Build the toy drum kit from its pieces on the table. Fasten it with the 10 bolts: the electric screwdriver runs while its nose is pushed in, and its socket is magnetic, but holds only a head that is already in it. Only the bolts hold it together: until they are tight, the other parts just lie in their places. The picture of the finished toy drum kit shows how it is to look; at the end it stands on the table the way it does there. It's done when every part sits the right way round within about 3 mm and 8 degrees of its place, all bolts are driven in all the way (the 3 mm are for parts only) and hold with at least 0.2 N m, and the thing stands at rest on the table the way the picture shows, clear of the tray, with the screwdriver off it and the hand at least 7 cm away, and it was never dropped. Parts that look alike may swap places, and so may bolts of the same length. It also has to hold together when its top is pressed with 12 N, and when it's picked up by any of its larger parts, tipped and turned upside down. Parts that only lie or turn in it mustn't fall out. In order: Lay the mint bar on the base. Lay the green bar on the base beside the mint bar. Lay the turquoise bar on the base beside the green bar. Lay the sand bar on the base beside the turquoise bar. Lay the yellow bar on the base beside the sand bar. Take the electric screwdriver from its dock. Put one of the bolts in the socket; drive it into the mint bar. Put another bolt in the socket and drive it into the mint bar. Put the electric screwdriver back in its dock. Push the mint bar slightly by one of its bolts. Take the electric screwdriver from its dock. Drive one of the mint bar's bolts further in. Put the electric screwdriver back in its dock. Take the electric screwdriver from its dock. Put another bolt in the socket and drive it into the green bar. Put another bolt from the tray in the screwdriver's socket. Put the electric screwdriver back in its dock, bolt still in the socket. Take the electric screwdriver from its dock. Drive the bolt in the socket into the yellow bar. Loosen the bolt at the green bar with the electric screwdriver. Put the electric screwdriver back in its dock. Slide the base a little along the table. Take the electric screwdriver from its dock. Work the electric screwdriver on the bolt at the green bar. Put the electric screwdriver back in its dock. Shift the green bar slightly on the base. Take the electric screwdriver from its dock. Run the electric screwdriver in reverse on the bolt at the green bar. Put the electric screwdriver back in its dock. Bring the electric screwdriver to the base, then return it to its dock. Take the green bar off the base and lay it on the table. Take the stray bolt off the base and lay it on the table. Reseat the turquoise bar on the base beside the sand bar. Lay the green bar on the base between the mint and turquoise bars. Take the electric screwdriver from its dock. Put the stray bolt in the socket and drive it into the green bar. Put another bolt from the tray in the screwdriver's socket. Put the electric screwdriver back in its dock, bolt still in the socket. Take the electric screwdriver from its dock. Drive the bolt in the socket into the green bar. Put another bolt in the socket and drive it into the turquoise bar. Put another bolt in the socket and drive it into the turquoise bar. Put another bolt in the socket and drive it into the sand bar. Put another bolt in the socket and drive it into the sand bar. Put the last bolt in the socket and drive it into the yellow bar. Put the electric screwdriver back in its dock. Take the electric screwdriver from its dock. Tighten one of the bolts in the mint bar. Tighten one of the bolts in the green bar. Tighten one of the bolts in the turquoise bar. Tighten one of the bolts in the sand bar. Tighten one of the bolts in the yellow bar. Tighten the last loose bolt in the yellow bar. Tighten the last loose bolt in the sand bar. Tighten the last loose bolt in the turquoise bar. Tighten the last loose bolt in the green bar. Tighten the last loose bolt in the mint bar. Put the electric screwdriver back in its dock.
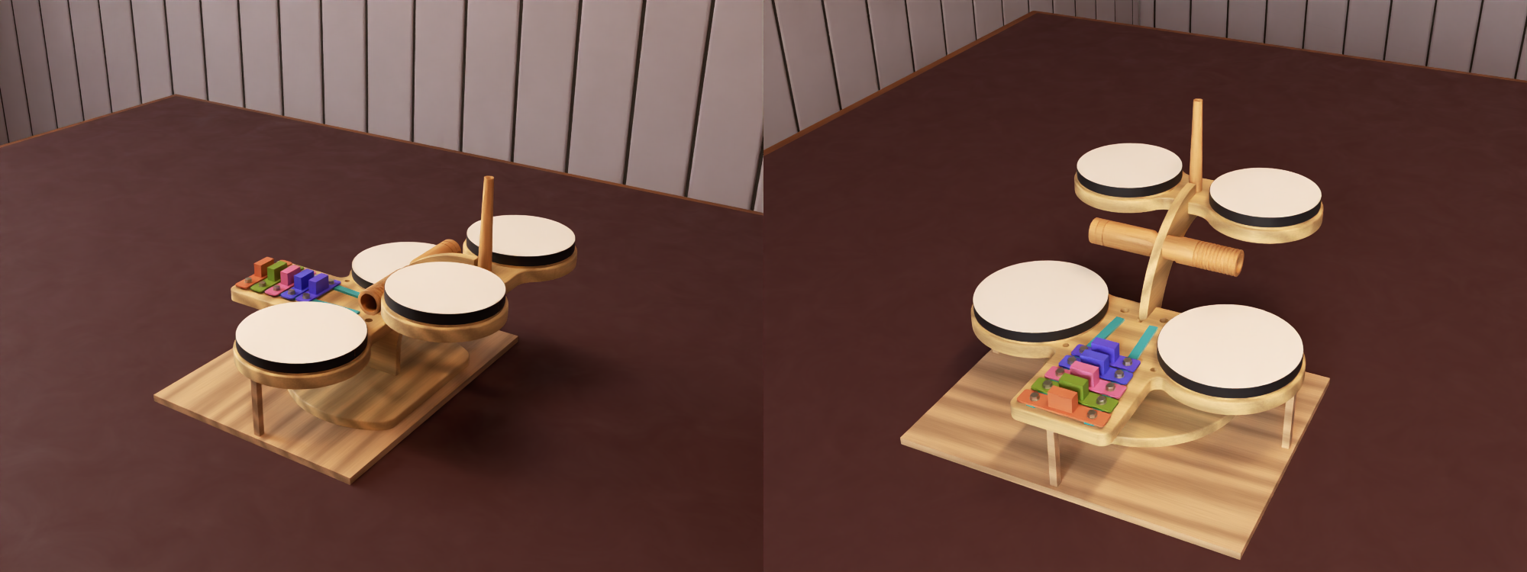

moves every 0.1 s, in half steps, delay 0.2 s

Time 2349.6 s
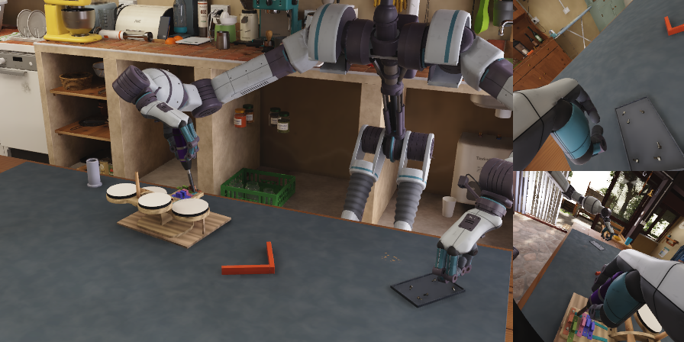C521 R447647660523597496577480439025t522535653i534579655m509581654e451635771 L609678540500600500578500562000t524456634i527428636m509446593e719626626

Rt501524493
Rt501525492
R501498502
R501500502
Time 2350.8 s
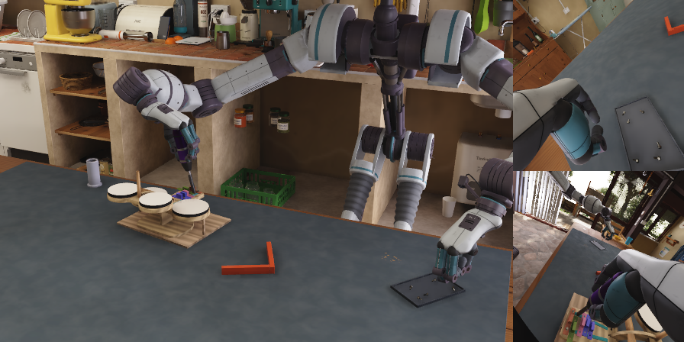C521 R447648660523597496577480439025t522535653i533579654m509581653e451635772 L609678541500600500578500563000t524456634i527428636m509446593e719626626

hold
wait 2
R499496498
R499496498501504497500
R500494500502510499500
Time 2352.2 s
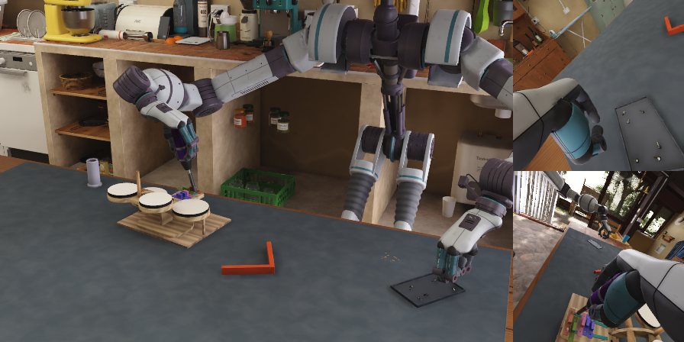C521 R447647660523597496576479439025t522535653i533579654m510581653e451635772 L609678541500600500578500563000t524456634i527428636m509446593e719626626

R498496501503506501500
R499496503497494499500
R500496500497496499500
R502496499503508501500
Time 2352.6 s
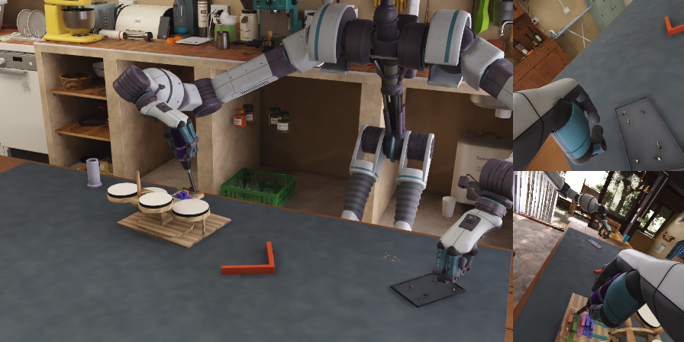C521 R446647660523597496575480437025t522535653i533579654m509581653e451635772 L609678541500600500578500563000t524456634i527428636m509446593e719626626

R503494501503508501500
R501494502498500501500
R498496501498496501500
R500498500500496500500
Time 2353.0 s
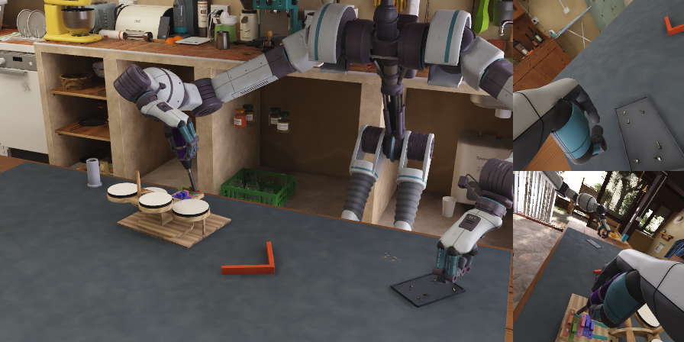C521 R446646660523597496574480436025t522535653i533579654m509581653e451634773 L609678541500600500578500563000t524456634i527428636m509446593e719626626

hold
hold
R500496500
hold
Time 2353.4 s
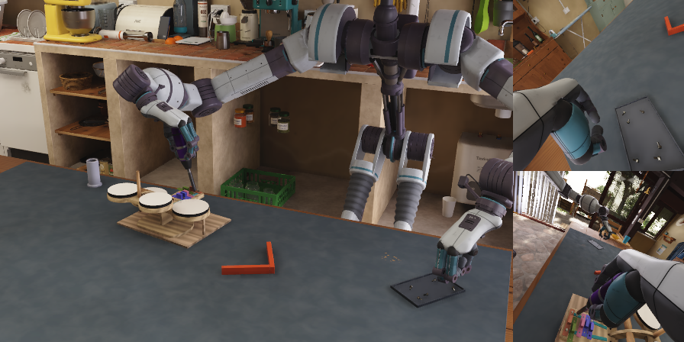C521 R447646660523597496575480437025t522535653i533579654m509581653e451634772 L609678540500600500578500563000t524456634i527428636m509446593e719626626

Rt502526492
hold
hold
hold
hold
Rt502525492
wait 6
Ri498490497
hold
hold
hold
hold
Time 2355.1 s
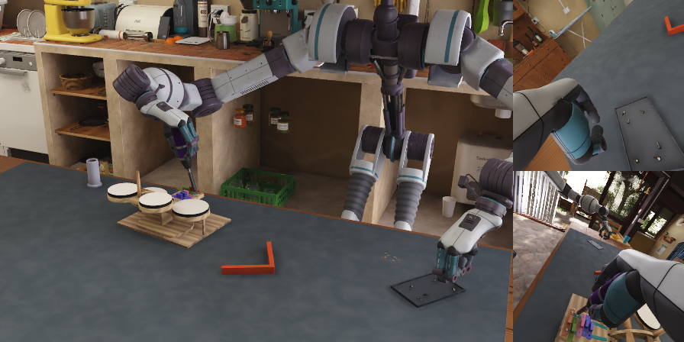C521 R446646660523597496575480437025t522535653i533579654m509581653e451634772 L609678541500600500578500562000t524456634i527428636m509446593e719626626

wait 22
R498496501
R497492499
R498486501500502500500
R501482502501506502500
R503478501502516503500
R507476500503528505500e494480539
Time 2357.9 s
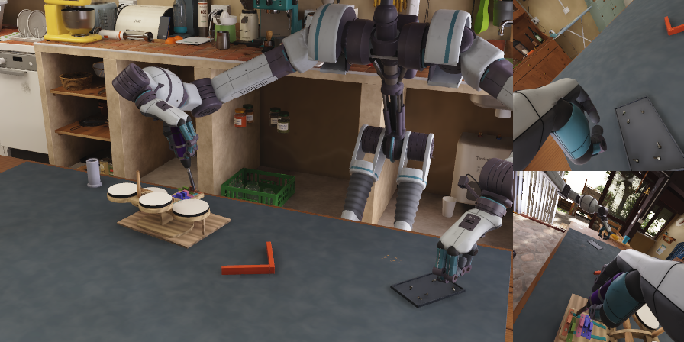C521 R446644660523597496574480435025t522535653i533579654m509581653e451634772 L609678540500600500578500562000t524456634i527428636m509446593e719626626

R510474501505540508500
R513474502506550510500
R515472502506554510500t502526492
R515476502505556508500
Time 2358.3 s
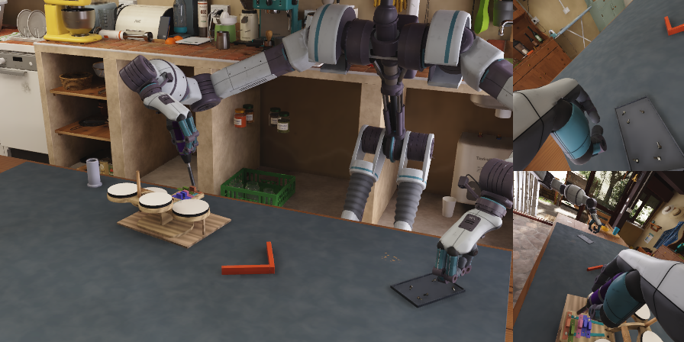C521 R448640660516599495555487417025t522535653i533579654m509581653e450628782 L609678540500600500578500562000t524456634i527428636m509446593e719626626

R517478501504554510500
R517480501502552511500
R516482499500552512500
R516484499500550512500
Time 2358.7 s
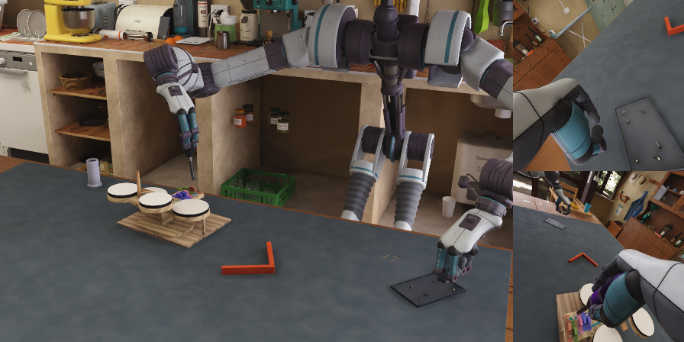C521 R450636660508600495524493403025t522535653i533579654m509581653e449619793 L609678541500600500578500562000t524456634i527428636m509446593e719626626

R513486499501540509500t502525492
R509488499500528507500
R504494500500514504500
hold
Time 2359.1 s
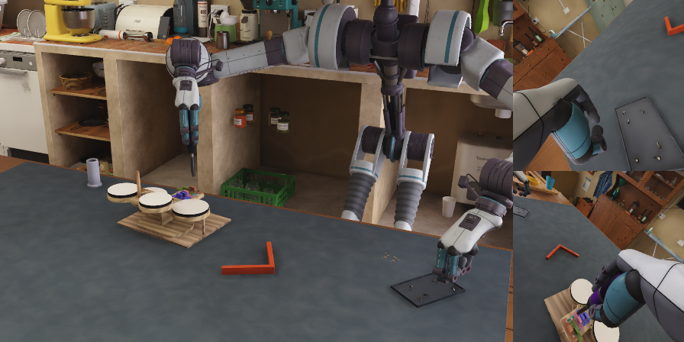C521 R453633660499600495491495401025t522535653i533579654m509581653e448614797 L609678541500600500578500563000t524456634i527428636m509446593e719626626

hold
hold
hold
hold
hold
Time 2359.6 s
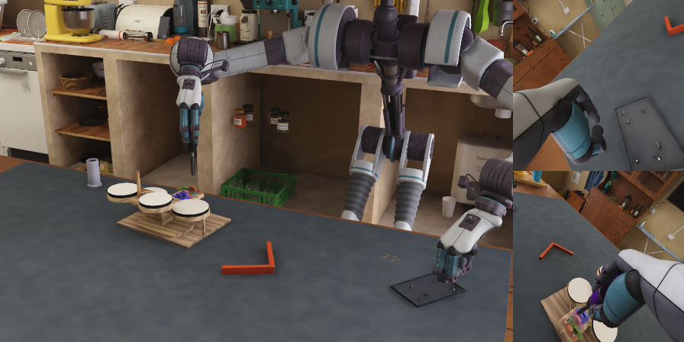C521 R453633660498600495489495401025t523535653i533579654m509581653e448614797 L609678541500600500578500563000t524456634i527428636m509446593e719626626

hold
hold
Rt502526492
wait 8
R501498502500502500500t501525492i499491498
R494498506500504500500
R484496512500506500500
R464496522500512500500
R444496535500520500500t501524493i498491497
R427496545500526500500t501523493m499487495e514500538
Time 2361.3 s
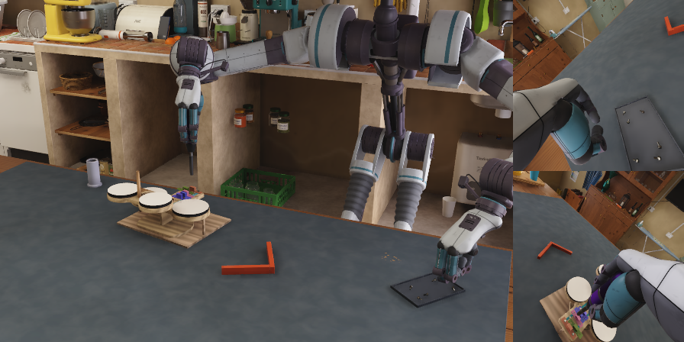C521 R451633661498600495486495401025t523535653i534579655m509581653e448611800 L609678540500600500578500562000t524456634i527428636m509446593e719626626

R415492553501530502500
R414492556503532501500
R418490553503530501500
R421494554501530502500t501524493
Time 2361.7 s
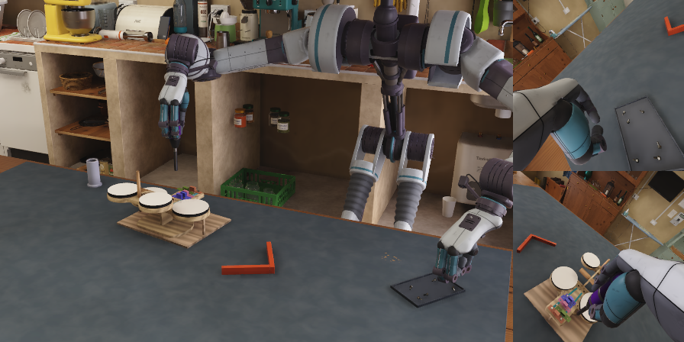C521 R433632673498600496464495407025t522535653i533579654m509581653e452614807 L609678541500600500578500562000t524456634i527428636m509446593e719626626

R417496556501532502500
R414498558503534501500
R410498556503532501500
R409498554503532501500
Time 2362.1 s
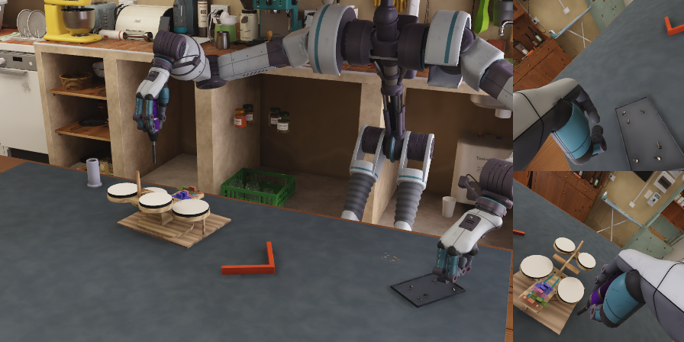C521 R415632684497600497444496417025t523535653i533579654m509581653e456621811 L609678541500600500578500562000t524456634i527428636m509446593e719626626

R408498557504532502500t501523493
R408498557502534503500
R410500556501534502500
R414500551501532502500
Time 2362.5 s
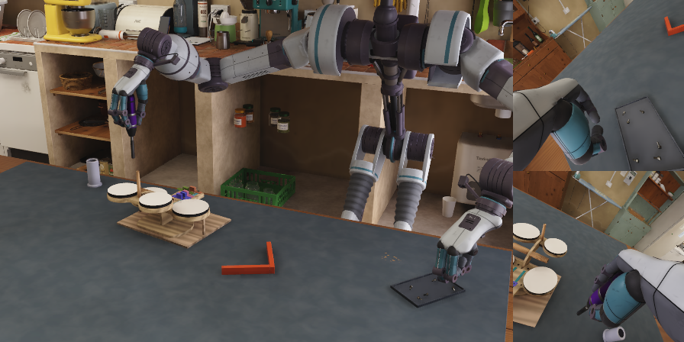C521 R398632695497600499429497430025t523535653i533579654m509581653e457623812 L609678540500600500578500562000t524456634i527428636m509446593e719626626

R419500548503530501500
R420502550503530501500
R418504553502530503500
R425506549502526503500
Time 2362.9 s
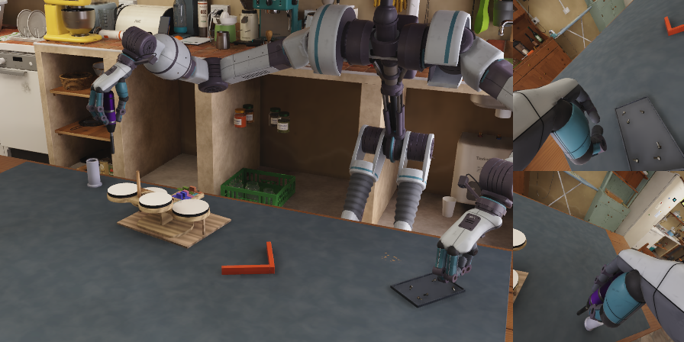C521 R381632706498600500415498448025t523535653i533579654m509581653e457622812 L609678541500600500578500563000t524456634i527428636m509446593e719626626

R436504542501522502500e493482500
R456502527501516502500
R475500516501510502500
R490498506
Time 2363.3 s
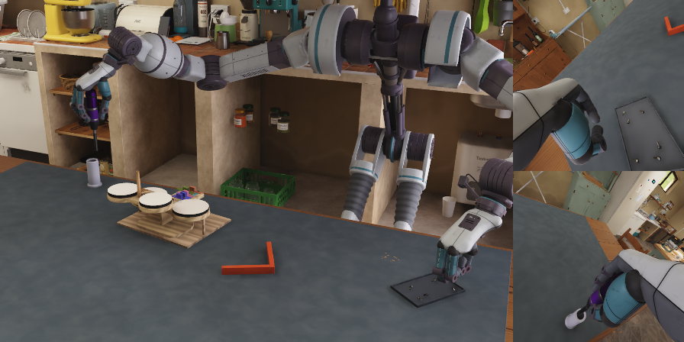C521 R366634715498600501407498464025t523535653i533579654m509581653e456619812 L609678541500600500578500562000t524456634i527428636m509446593e719626626

hold
hold
Rt500523493
hold
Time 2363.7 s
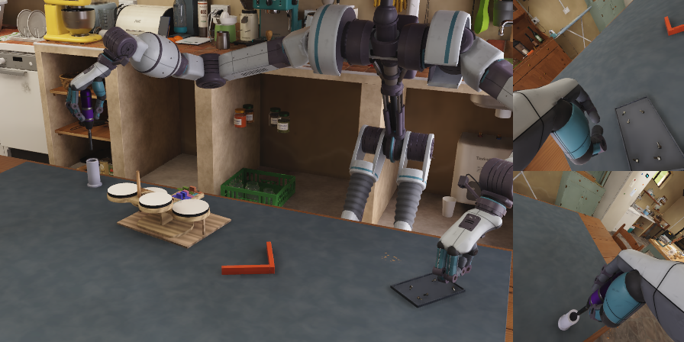C521 R363634717497600501406498466025t523535653i533579654m509581653e455619812 L609678541500600500578500563000t524456634i527428636m509446593e719626626

hold
hold
hold
hold
